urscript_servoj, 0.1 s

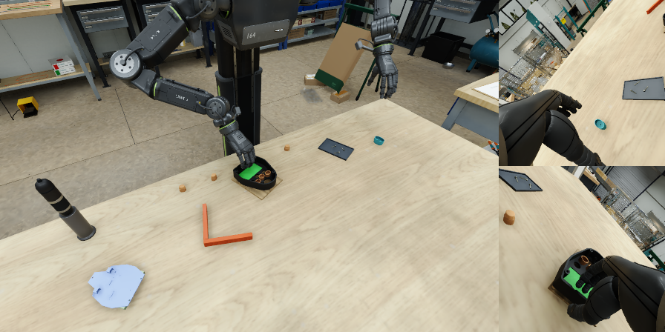R joints 5 65 -43 122 23 -45 42, 390 -241 40, 0 1 -100, 94 33 0, 26, tips 12 20 104, 18 58 105, 3 59 105, -10 59 102, -23 60 92. L joints 95 85 -114 128 55 -42 38, 432 291 184, 0 0 -100, -94 34 0, 81, tips 13 10 103, 18 -89 104, 3 -90 105, -11 -90 102, -24 -88 86. Torso joints 753. Base. Camera 942 -526 617, -63 34 -70, 49 87 -1
servoj([0.0789, 1.1330, -0.7516, 2.1366, 0.3992, -0.7914, 0.7384]) # right
rq_move(174) # right
set_thumb([0.012, 0.020, 0.104]) # right
set_index([0.018, 0.058, 0.105]) # right
set_middle([0.003, 0.059, 0.105]) # right
set_ring([-0.010, 0.059, 0.102]) # right
set_little([-0.023, 0.060, 0.092]) # right
servoj([1.6545, 1.4760, -1.9974, 2.2336, 0.9650, -0.7326, 0.6571]) # left
rq_move(0) # left
set_thumb([0.013, 0.010, 0.103]) # left
set_index([0.018, -0.089, 0.104]) # left
set_middle([0.003, -0.090, 0.105]) # left
set_ring([-0.011, -0.090, 0.102]) # left
set_little([-0.024, -0.088, 0.086]) # left
set_torso([0.753])
set_base([0.000, 0.000, 0.0000])

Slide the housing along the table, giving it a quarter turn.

servoj([0.0810, 1.1315, -0.7525, 2.1369, 0.3998, -0.7930, 0.7358]) # right
rq_move(181) # right
set_thumb([0.012, 0.023, 0.104]) # right
set_index([0.018, 0.056, 0.105]) # right
set_middle([0.003, 0.056, 0.105]) # right
set_ring([-0.010, 0.057, 0.102]) # right
set_little([-0.023, 0.058, 0.092]) # right
set_base([0.000, 0.000, -0.0001])
